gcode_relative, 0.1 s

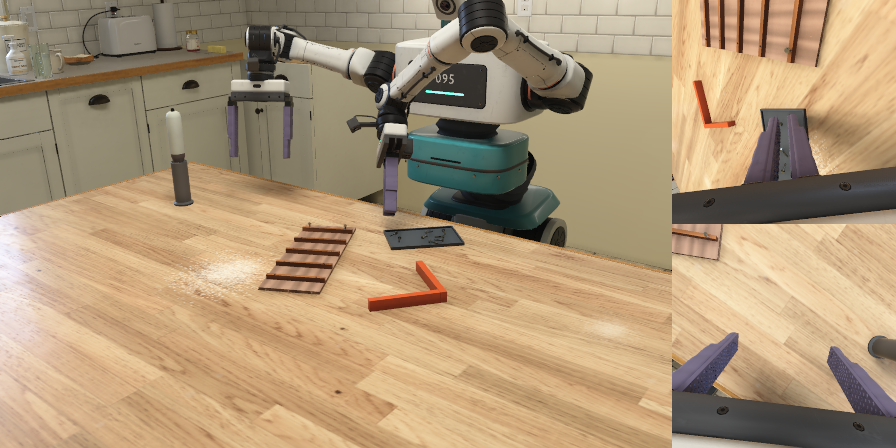R 424 -328 889, 21 11 -97, 46 -89 0, 117. L 398 27 814, 54 36 -77, -52 -57 -63, 11. Base. Camera 1455 799 1275, -71 -62 -35, -65 76 -3

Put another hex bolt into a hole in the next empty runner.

T2 G91 G1 X-4.8 Y6.9 Z-0.1 A4.2 B3.0 C-5.1 S11.3
